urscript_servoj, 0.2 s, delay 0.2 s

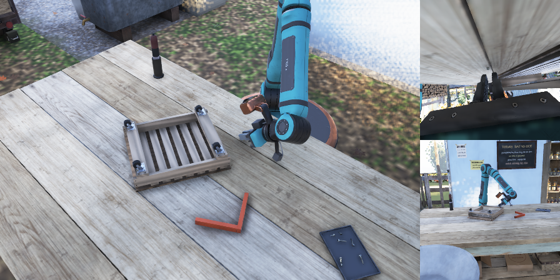R joints -39 5 123 -39 91 142, 501 172 29, 1 -80 -60, 100 1 0, 11. Base. Camera 1260 757 889, -52 -52 -68, -69 72 -1
servoj([-0.6751, 0.0931, 2.1436, -0.6852, 1.5889, 2.4803])
rq_move(230)
set_base([0.000, 0.000, 0.0000])

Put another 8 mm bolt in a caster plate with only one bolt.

servoj([-0.6753, 0.1017, 2.1514, -0.6854, 1.5758, 2.4920])
